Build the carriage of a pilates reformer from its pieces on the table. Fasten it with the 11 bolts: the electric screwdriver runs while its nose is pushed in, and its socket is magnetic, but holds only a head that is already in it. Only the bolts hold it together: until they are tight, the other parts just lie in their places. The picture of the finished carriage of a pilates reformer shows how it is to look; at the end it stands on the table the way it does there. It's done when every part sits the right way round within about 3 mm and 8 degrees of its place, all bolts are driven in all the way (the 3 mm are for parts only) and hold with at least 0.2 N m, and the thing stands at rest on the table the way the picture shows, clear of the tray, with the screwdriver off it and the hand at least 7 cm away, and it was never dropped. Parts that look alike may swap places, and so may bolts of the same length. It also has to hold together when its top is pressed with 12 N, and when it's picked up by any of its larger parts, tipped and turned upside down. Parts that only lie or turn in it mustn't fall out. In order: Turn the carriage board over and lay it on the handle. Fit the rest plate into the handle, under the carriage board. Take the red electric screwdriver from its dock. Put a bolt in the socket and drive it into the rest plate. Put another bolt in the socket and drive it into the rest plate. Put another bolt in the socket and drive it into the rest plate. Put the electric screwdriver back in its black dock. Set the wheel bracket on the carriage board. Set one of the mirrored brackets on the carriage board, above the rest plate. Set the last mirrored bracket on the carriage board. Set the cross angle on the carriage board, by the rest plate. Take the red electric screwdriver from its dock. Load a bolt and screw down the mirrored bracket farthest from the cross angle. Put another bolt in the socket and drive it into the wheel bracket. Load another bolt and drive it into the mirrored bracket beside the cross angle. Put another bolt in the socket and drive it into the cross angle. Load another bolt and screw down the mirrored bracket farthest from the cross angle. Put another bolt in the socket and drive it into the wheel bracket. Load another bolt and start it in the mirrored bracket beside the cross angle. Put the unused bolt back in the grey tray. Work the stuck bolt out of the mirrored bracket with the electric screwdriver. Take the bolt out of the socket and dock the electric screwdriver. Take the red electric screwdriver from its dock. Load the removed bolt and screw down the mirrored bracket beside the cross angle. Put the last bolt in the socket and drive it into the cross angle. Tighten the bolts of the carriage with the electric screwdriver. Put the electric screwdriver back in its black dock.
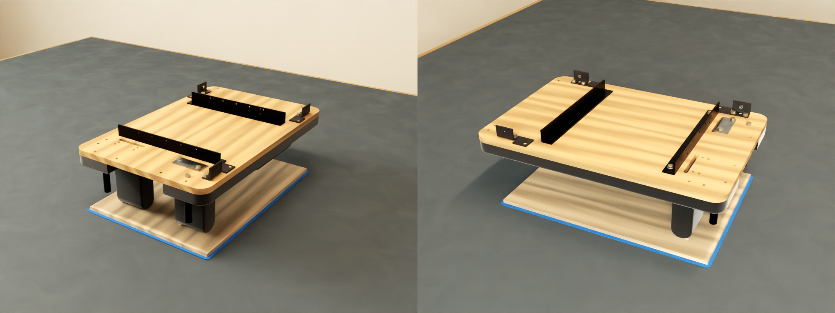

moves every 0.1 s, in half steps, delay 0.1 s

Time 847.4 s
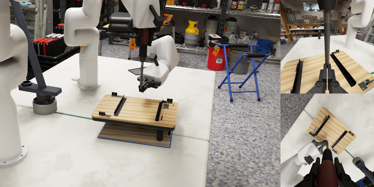C524 R504566514501600500410501456034e414514458 L507612517451519415413499550002e463525577

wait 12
L500500500
hold
hold
hold
hold
hold
hold
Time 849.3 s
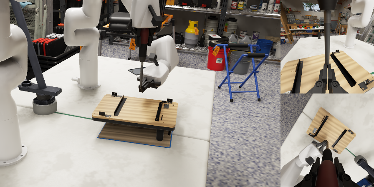C524 R504566514501600500409501458034e414514458 L507612517451519415413499550002e463525577

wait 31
L500502500500500500503
hold
L500500500
hold
L501498503
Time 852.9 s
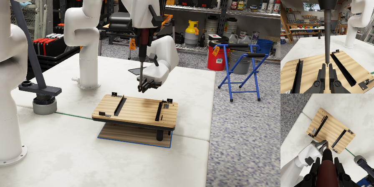C524 R504566514500600499409500458034e415514458 L507613517451519415413499549008e464525577

L504498509
L511494518
L519492531
R502498501502498501500 L524492543501500498500
